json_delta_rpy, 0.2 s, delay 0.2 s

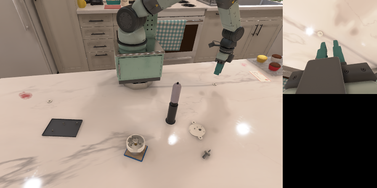R 144 446 114, 0 -1 -100, 61 -79 0, 20. Camera 847 -150 596, -76 16 -63, 19 98 2

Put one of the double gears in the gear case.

{"arm": {"position": {"x": -7.2, "y": 11.5, "z": -24.4}, "rotation": {"roll": -0.3, "pitch": 0.1, "yaw": 7.0}}}
